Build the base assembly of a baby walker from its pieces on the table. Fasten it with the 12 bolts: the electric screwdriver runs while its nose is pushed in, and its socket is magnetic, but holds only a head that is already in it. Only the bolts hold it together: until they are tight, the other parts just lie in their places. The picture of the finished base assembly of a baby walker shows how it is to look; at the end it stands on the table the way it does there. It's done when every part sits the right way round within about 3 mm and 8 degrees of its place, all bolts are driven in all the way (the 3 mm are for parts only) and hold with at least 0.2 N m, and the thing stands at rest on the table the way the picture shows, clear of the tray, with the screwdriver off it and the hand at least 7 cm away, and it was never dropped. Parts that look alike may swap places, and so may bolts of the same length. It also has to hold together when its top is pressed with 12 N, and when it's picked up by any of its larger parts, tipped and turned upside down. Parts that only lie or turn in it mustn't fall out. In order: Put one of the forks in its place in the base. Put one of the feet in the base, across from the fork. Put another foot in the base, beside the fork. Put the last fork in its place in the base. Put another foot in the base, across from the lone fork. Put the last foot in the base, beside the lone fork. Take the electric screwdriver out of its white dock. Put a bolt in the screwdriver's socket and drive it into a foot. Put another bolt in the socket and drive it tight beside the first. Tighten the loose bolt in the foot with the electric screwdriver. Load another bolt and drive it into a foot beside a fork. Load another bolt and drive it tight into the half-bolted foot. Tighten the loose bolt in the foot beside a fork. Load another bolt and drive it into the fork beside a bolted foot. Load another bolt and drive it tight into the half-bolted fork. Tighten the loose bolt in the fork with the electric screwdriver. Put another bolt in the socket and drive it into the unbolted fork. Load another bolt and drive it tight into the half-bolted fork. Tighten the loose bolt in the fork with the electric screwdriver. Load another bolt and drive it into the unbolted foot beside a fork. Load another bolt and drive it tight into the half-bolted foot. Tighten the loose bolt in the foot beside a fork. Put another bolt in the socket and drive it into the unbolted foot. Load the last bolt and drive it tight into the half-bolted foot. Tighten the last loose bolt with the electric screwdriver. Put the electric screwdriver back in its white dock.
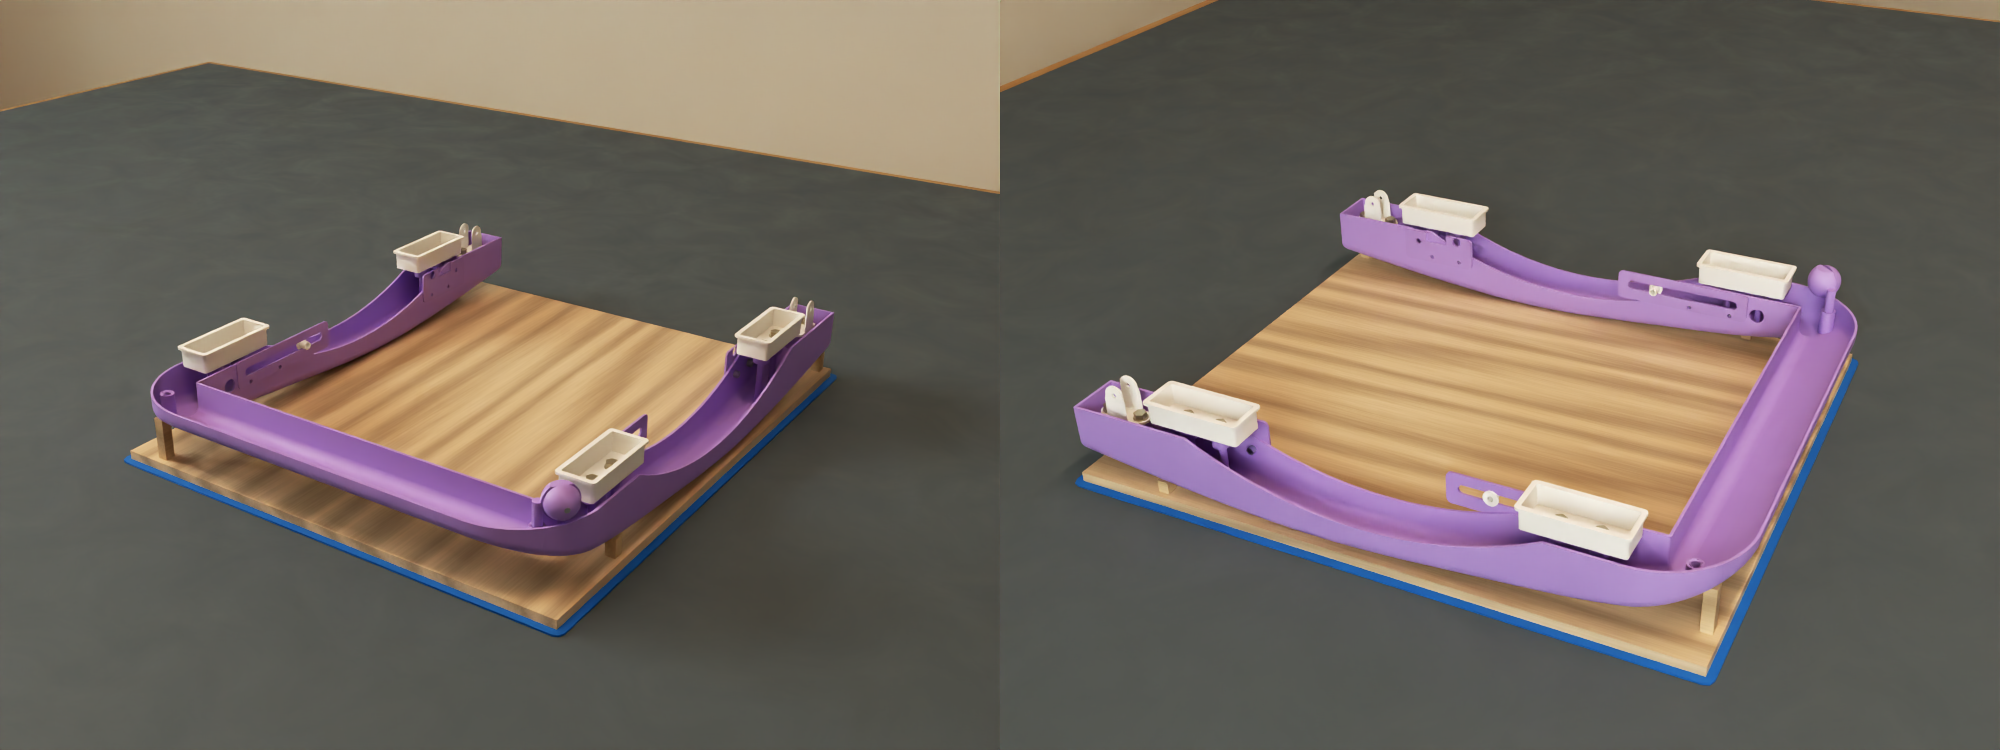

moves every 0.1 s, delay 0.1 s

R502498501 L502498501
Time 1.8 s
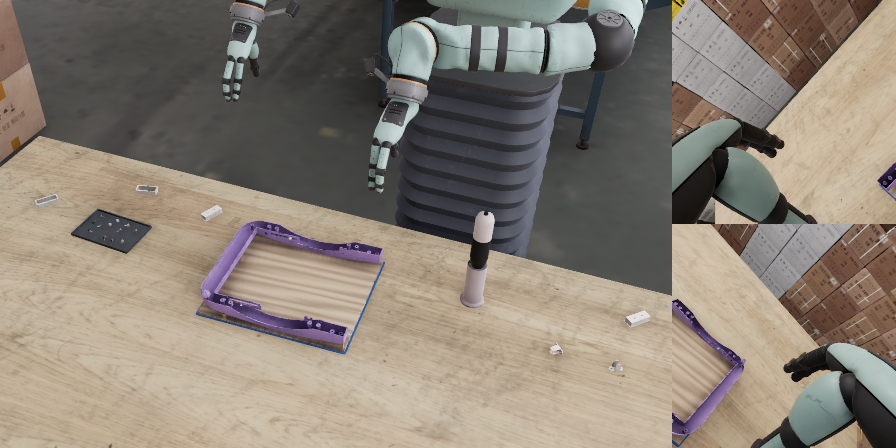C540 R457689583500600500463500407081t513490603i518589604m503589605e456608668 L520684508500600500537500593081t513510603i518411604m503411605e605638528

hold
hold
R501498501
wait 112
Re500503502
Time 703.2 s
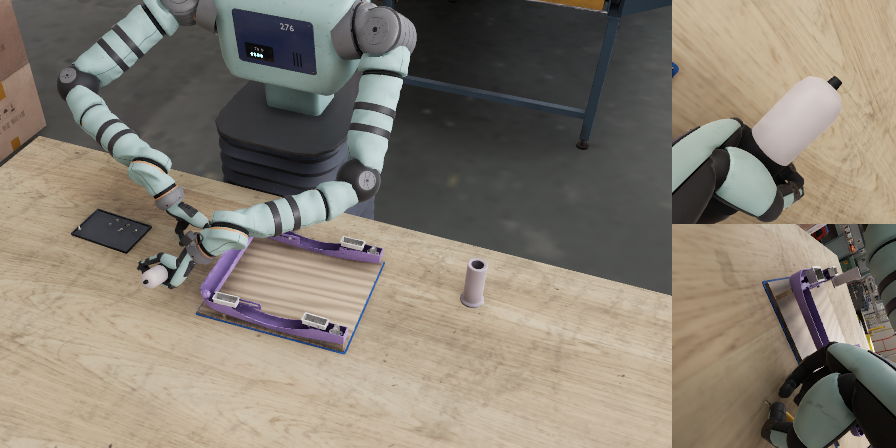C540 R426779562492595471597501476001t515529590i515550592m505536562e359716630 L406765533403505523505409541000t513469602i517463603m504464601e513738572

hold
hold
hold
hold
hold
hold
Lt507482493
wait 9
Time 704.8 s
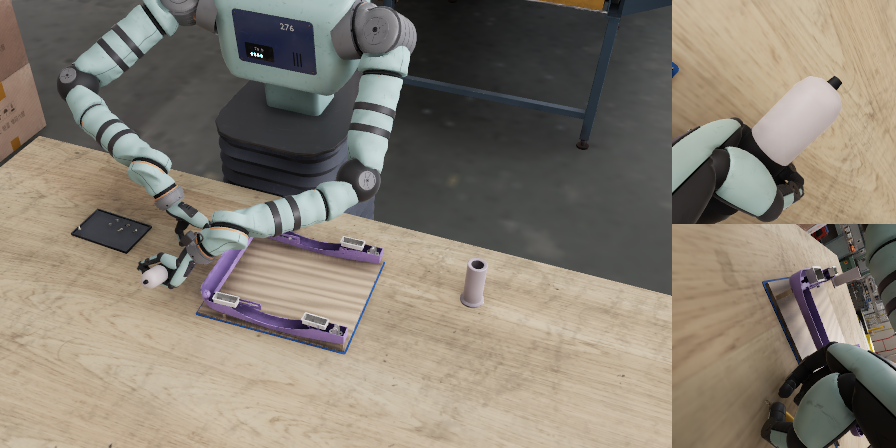C540 R426779562492595471597501476001t515529590i515550592m505536562e359716630 L406765533403505523505409541000t513469602i517463603m504464601e513738572

hold
hold
hold
hold
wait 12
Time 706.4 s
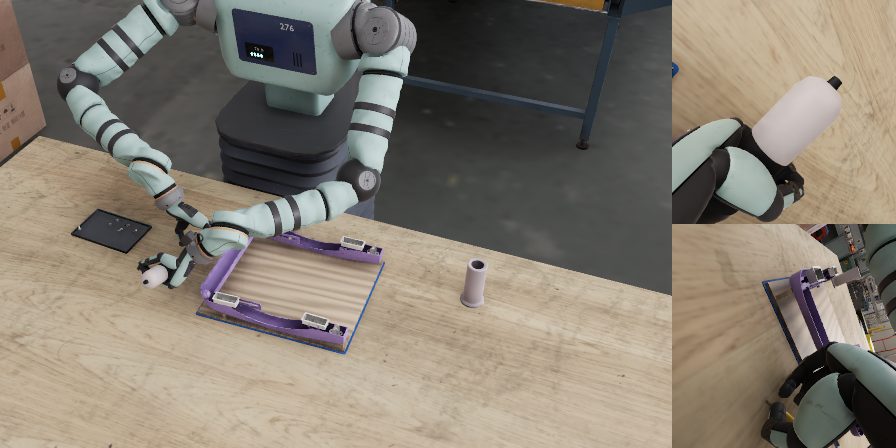C540 R426779562492595471597501476001t515529590i515550592m505536562e359716630 L406765533403505523505409541000t513469602i517463603m504464601e513738572

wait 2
R502497502 L500497501
R502494502 L500496500
R505489501501502499500 L501494497
R509485499502503498500 L502491495499500499500
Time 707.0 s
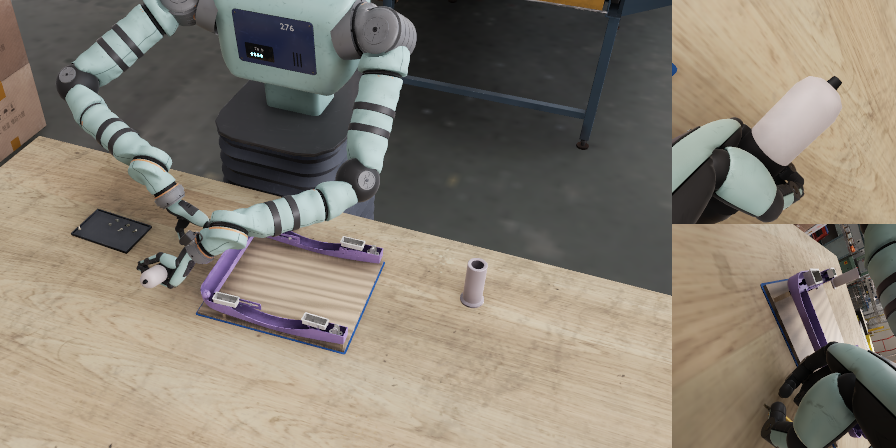C540 R426777562492595471597501476001t515529590i515550592m505536562e359716630 L405765533403505523505409541000t513469602i517463603m504464601e513737572

R513480498503504498500 L506484493497499499500
R516475497504506497500 L511477490495498500500
R519473496505508496500 L518469488493497500500
R520473495506508496500 L524462487491496499500
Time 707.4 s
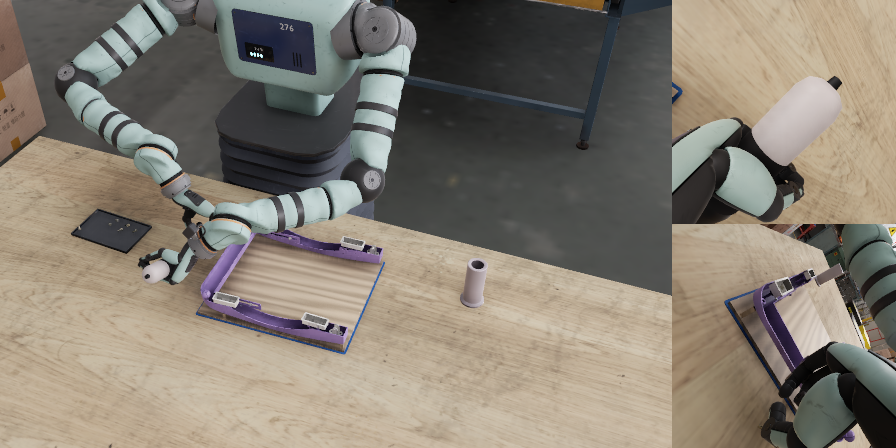C540 R433767561495597478594498466001t515529590i515550592m505536562e361713625 L410756528402507519503412548000t513469602i517463603m504464601e518736569

R521474494506508496500 L527459486490495499500
R521475494506508496500 L528460486489495500500
R521477494505508496500 L529462488489495500500
R521479495505508496500 L531464491489495499500
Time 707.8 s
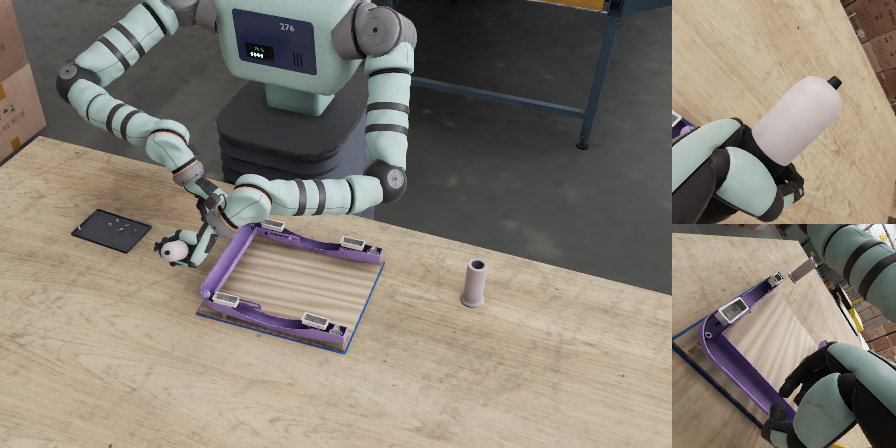C540 R441758558498599486590496456001t515529590i515550592m505536562e363710619 L421741522401510511499420560000t513469602i517463603m504464601e526734566

R521483495506509495500 L536468496488495499500
R521487494506509495500 L541472502487494500500
R521490494506509496500 L543477506486494500500
R521490494506509496500 L543482507486494499500
